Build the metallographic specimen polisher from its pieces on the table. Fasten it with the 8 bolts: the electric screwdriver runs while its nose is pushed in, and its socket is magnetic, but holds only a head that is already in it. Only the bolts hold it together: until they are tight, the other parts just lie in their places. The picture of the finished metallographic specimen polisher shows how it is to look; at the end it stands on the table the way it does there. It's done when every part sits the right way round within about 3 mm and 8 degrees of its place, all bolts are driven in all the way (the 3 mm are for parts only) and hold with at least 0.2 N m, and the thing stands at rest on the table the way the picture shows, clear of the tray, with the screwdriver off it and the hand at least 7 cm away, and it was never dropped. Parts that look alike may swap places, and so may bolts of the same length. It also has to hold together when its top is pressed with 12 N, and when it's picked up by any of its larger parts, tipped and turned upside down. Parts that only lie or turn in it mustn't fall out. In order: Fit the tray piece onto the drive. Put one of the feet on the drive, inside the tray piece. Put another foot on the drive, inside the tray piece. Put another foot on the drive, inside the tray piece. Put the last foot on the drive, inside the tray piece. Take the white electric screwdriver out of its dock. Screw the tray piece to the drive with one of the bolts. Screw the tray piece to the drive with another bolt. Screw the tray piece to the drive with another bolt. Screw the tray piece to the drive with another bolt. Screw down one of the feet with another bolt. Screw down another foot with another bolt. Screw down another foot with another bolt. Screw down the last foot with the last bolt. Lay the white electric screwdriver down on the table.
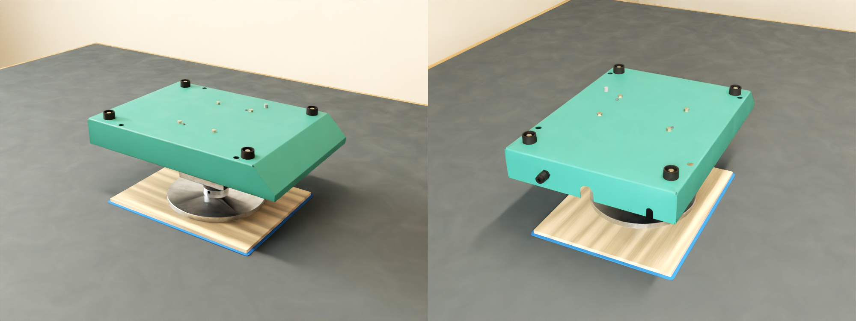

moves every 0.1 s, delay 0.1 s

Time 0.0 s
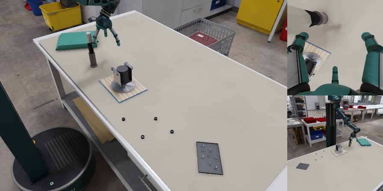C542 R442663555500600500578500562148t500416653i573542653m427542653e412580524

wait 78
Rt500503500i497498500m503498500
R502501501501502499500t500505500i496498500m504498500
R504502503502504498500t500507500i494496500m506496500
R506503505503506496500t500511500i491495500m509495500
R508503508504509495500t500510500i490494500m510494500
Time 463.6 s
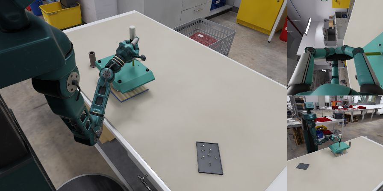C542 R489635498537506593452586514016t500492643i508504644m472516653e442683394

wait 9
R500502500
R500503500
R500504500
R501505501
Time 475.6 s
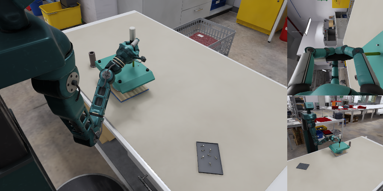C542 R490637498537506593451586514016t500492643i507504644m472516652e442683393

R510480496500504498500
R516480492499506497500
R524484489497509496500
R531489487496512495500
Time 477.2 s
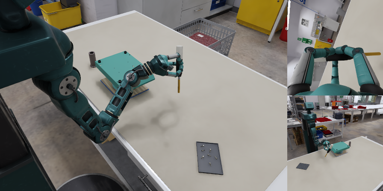C542 R545646463590524536475597498016t500492643i507504644m472516653e452681397

R529523468488514501500
R529523468488514502500
R528523466488513502500
R527523465488513502500
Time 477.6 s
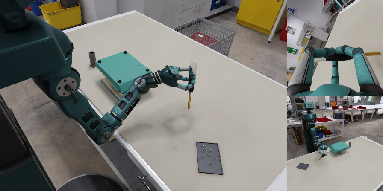C542 R558656448595530512472595485016t500492643i507504644m472516653e455681396

R525521464487513503500
R524519464487513503500
R524520463487513503500
R526520462487513504500
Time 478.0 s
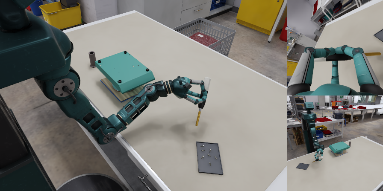C542 R570666431593533487464590473016t500492643i507504644m472516653e458680395

R526519462487513504500
R524519464488512504500
R518519469490510504500
R513518474491508504500
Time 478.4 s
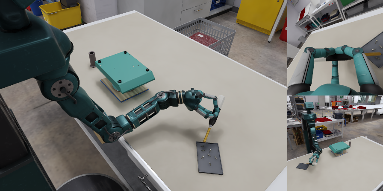C542 R581675414587534464453581465016t500492643i507504644m472516653e465678395

R508516481494505503500
R504513487496503502500
R501509494498502501500
R500506498
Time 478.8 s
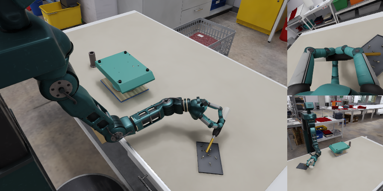C542 R584682406582534454447576461016t500492643i507504644m472516653e469676395

hold
hold
hold
hold
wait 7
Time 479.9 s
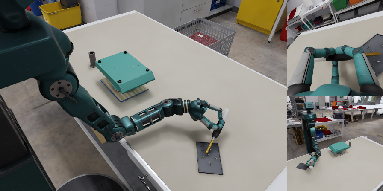C542 R584683406582534454447576462016t500492643i507504644m472516653e469676395

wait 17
R499499500
R497499498
R495500497
R495502496
R496502497
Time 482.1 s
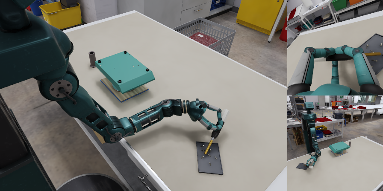C542 R583683406582534454447576462016t500492643i507504644m472516653e468677394

R497503499
R498503500
R499502499
R499500498
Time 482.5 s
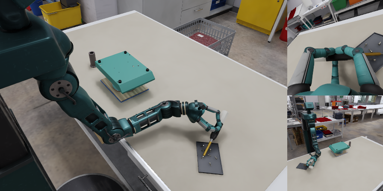C542 R582685405582534454447576462016t500492643i507504644m472516653e467677394

R498499498
R497499498
R497499498
R496500497
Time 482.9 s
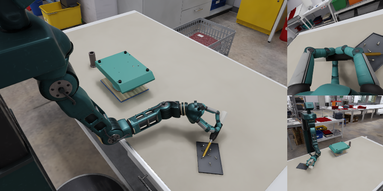C542 R581685404582534454447576462016t500492643i507504644m472516653e466678393

R494500495
R493500494
R494500495
R495499496
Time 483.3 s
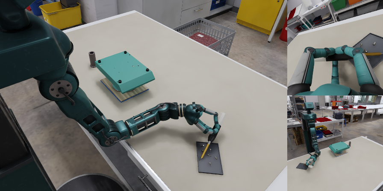C542 R579685402582534454447576462016t500492643i507504644m472516653e463679392

R496499497
R497499497
R498499496
R498499495
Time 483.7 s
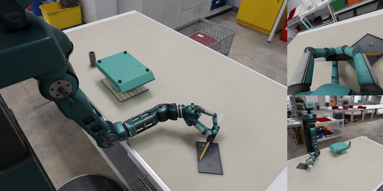C542 R577685401582534454447576462016t500492643i507504644m472516653e462680390

R498500492
R498500489
R498499487
R498499488
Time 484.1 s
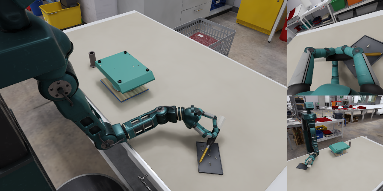C542 R576685397582534454447576462016t500492643i507504644m472516653e460680389

R498500489
R498499490
R499499492
R500500495
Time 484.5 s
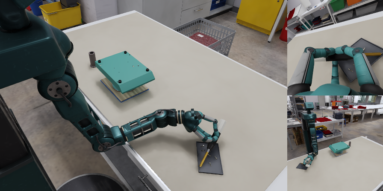C542 R576685392582534454447576461016t500492643i507504644m472516653e458681387

R500500497
R500499498
R499499498
R499499498
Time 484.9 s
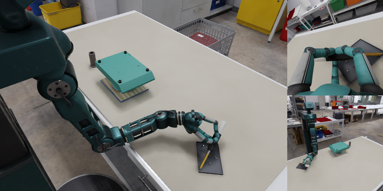C542 R576685391582534454447576462016t500492643i507504644m472516653e458681386

R500499497
R500499497
R499499498
hold
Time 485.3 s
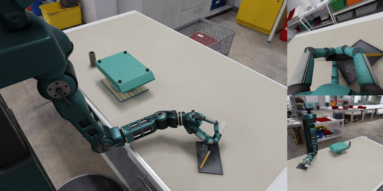C542 R576685390582534454447576462016t500492643i507504644m472516653e458681386

R499499498
R499499499
R500498500
R501496502
R503493506
R505492509
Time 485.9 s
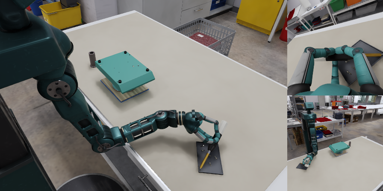C542 R576684390582534454447576462016t500492643i507504644m472516653e458681386

hold
R501499502
hold
hold
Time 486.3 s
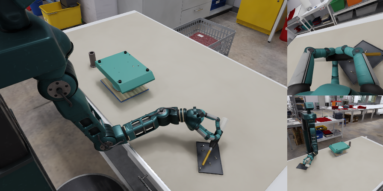C542 R578683393582534454447576462016t500492643i507504644m472516653e460681387

R499499500
hold
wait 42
R499499501500499500500
R497499502500498500500
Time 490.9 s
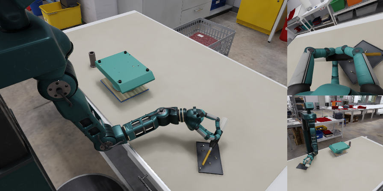C542 R578682393582534454447576462016t500492643i507504644m472516653e460681387

R494500503500495500500
R491500505500492500500
R489500506499491500500
R488500506499490500500
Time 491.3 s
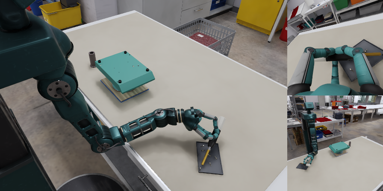C542 R575683394585534460450576458016t500492643i507504644m472516653e456682385

R490500505500491500500
R493499504500494500500
R496499503
R498499502500499500500
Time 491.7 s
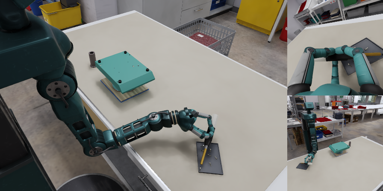C542 R571683397589534471456575451016t500492643i507504644m472516653e450683383

hold
hold
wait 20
R500499499
R499500498
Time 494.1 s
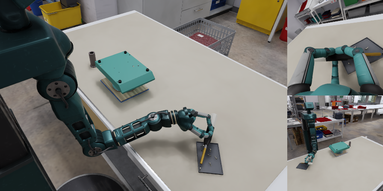C542 R571683397590534471456575451016t500492643i507504644m472516653e450683382

R498500496
R498502495
R499504496
R500505498
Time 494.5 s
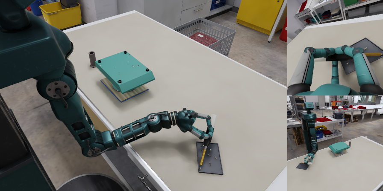C542 R571683396590534471456575451016t500492643i507504644m472516653e449683382

R500505499
hold
R499501498
hold
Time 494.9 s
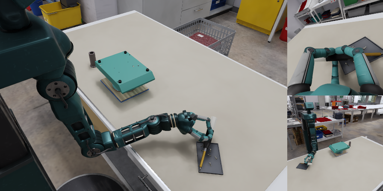C542 R571685395590534471456575451016t500492643i507504644m472516653e449683382

R499499498
R499499498
R499500498
R499499498
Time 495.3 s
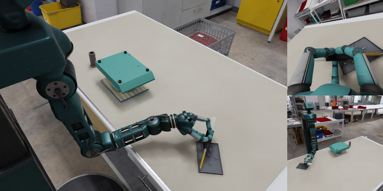C542 R570685394590534471456575451016t500492643i507504644m472516653e448684381

R499499498
hold
R500499499
hold
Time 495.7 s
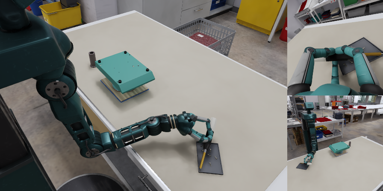C542 R570685394590534471456575451015t500492643i507504644m472516653e448684381

R500498500
R500498501
R501497503
R502495505501499502500
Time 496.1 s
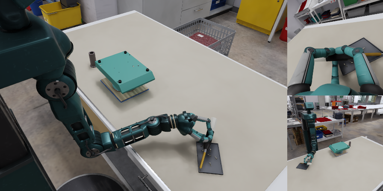C542 R570685394590534471456575451016t500492643i507504644m472516653e448684381

R503494507502498505500
R504494508502497505500
R502496506501498503500
hold
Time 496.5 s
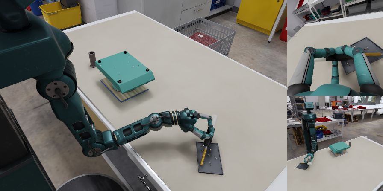C542 R572683396588539474453574452015t500492642i507504644m472516653e450683382

hold
hold
hold
hold
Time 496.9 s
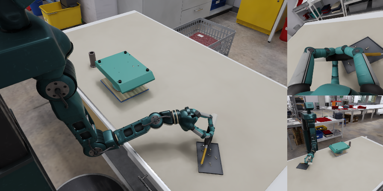C542 R572683397588540475453574451015t500492642i507504644m472516653e451683382

hold
R500499500
hold
hold
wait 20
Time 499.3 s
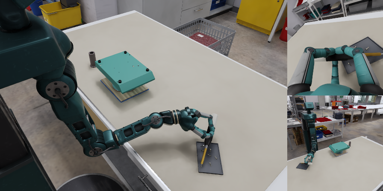C542 R572683397588540475453574451015t500492642i507504644m472516653e451683382

hold
hold
hold
hold
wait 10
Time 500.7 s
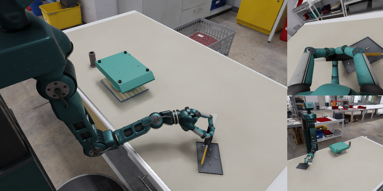C542 R572683397588540475453574451015t500492642i507504644m472516653e451683382

hold
hold
hold
hold
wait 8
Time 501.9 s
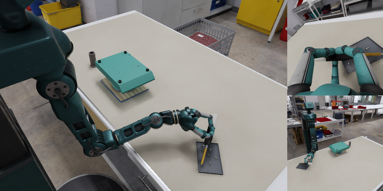C542 R572683397588540475453574451015t500492642i507504644m472516653e451683382

R500498500
R500495500
R499491502
R497488505501500500500
R494484511503499499500
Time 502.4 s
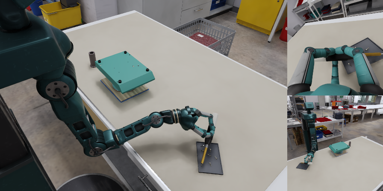C542 R572681397588540475453574451015t500492642i507504644m472516653e451683383

R490480517504498499500
R484479523506497499500
R478479527507497499500
R473478529509496498500
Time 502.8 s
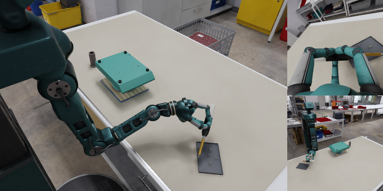C542 R568673404589540480455577455015t500492642i507504644m472516653e450683383

R469478531510496498500
R469478532510496498500
R469478533510496498500
R469478533510495498500
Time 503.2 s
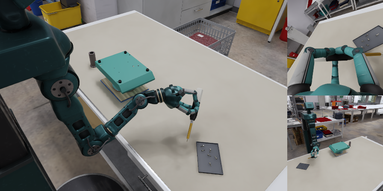C542 R555664418591540491459584464015t500493642i507504644m472516653e446684384

R469478532511495498500
R468478531511495498500
R466479532510495498500
R466479532511495498500
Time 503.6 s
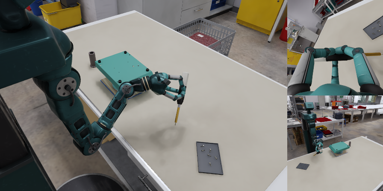C542 R541654432592538503464590475015t500493642i507504644m472516653e443684385

R466479531511495499500
R467480530511495499500
R467480531511495498500
R467480530511495498500
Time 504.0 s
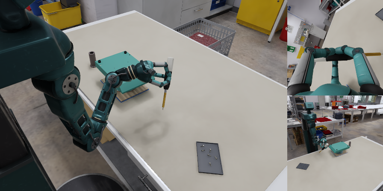C542 R526646446593534516468594487015t500493642i507504644m472516653e443683389

R467480529511494499500
R466481528511494499500
R465481528511494499500
R464482529510494499500
